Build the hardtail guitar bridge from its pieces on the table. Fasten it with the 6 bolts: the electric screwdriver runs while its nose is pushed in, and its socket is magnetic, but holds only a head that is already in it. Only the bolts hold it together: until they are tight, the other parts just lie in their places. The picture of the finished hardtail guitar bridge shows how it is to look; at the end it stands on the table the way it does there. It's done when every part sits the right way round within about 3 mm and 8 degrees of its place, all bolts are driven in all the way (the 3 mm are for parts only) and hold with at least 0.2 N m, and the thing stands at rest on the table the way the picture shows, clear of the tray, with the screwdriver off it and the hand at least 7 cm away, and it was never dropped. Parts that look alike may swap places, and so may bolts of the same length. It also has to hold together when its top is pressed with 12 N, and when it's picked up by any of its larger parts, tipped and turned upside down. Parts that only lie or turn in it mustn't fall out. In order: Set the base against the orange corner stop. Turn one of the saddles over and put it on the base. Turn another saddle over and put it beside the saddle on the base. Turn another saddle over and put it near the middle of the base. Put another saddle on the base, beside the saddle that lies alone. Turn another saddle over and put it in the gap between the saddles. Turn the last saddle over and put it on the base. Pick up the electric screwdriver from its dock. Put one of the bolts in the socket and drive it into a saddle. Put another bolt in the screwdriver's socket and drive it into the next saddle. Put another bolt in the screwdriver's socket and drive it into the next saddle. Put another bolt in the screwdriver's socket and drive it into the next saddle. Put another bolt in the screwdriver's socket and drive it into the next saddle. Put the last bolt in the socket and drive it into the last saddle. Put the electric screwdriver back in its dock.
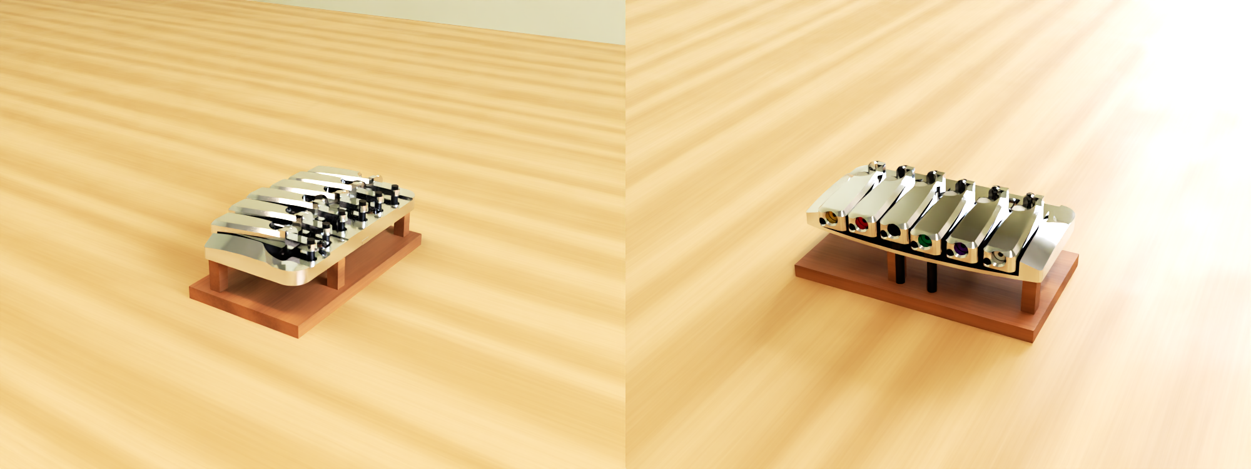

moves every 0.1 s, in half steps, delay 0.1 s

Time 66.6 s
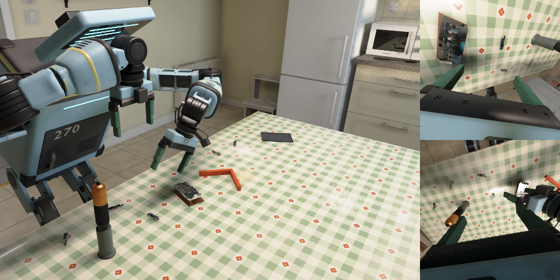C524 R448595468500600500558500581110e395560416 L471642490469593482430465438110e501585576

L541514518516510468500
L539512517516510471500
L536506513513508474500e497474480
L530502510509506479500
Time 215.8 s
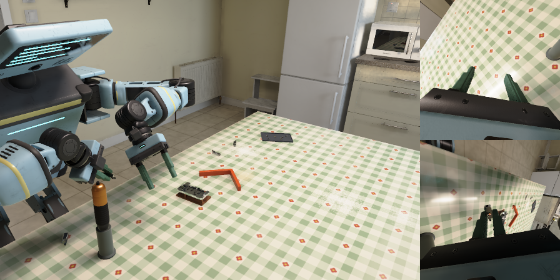C524 R427631466530573561518433572013e365606372 L468630454546575453416554503066e475591550

R499472490523520523500 L487486492512532486500
R499474490523520523500 L487488492512532486500
R500472488523518523500 L485486492512532484500
R500474488521516523500 L484486490512532484500
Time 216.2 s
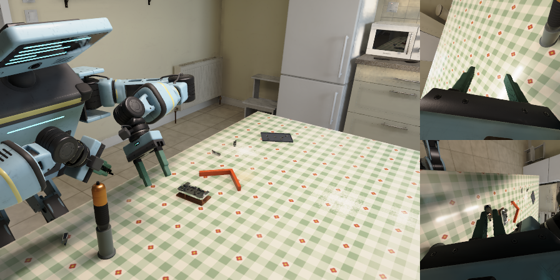C524 R427624463526566570543427553013e362608370 L465626452542575449428562531066e475587550

R498472488522516525500 L484486490512532484500
R498472488522516527500 L486486490512532484500
R498472488520516527500 L484486490510534482500e498480498
R499472490520516525500 L484484490510532482500
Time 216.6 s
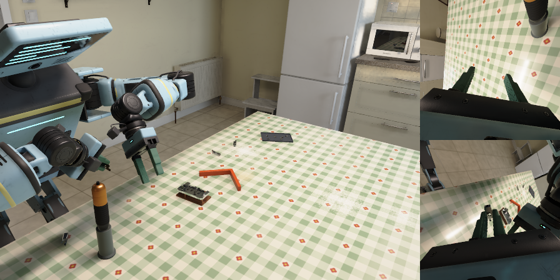C524 R427618461522560577563431535013e360608369 L461623450539574445447567552066e475584549

R501472490520516525500 L485484492510532482500
R500474488520514527500 L484486490510532482500
R500472488520512529500 L485486492510532482500
R500472488520512529500 L483486492510532482500
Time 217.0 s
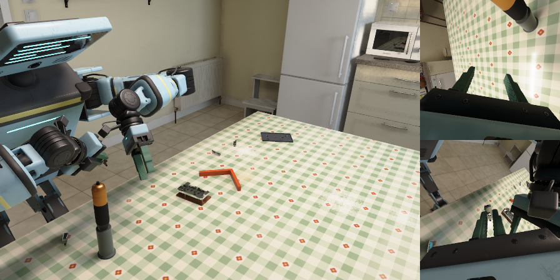C524 R427612458519553582578440520013e358608368 L458621448535574442467567566066e475581549

R500474488520512529500 L484486490509532481500
R500472488518512530500 L484488490509532481500
R500472488518512530500 L484486490509532481500
R498470488519510532500 L484486490507532481500
